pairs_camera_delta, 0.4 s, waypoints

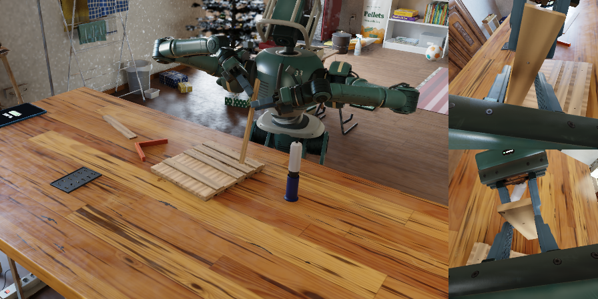R 88 -184 1497, 52 82 -25, -32 -9 -94, 35. L 104 -142 1487, -94 20 29, 31 9 95, 38. Base. Camera 1592, 2 -89 -45

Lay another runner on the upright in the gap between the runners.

R: position x=+0 y=+0 z=+0 rotation rx=-0.1 ry=+0.0 rz=+0.0 grip=-35 | L: position x=+0 y=+0 z=+0 grip=-38 | base forward=+0 left=+0 turn_left=+0.0
